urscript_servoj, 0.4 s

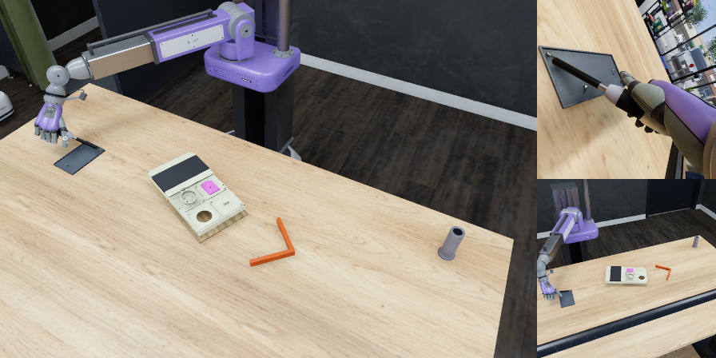R joints 29 88 205 26 -59 -67, 762 -308 33, 8 -21 -97, 90 44 -2, 0, tips 65 95 79, 21 44 86, 5 35 82, -11 34 78, -27 40 74. Torso joints 520. Base. Camera 1409 915 1021, -62 -34 -71, -49 87 1
servoj([0.4993, 1.5343, 0.205, 0.4481, -1.0270, -1.1711])
rq_move(255)
set_thumb([0.065, 0.095, 0.079])
set_index([0.021, 0.044, 0.086])
set_middle([0.005, 0.035, 0.082])
set_ring([-0.011, 0.034, 0.078])
set_little([-0.027, 0.040, 0.074])
set_torso([0.520])
set_base([0.000, 0.000, 0.0000])

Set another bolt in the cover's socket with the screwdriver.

servoj([0.4377, 1.5755, 0.173, 0.1473, -0.9607, -0.9048])
set_thumb([0.064, 0.096, 0.080])
set_index([0.021, 0.042, 0.081])
set_middle([0.005, 0.035, 0.076])
set_ring([-0.011, 0.034, 0.074])
set_little([-0.027, 0.039, 0.072])
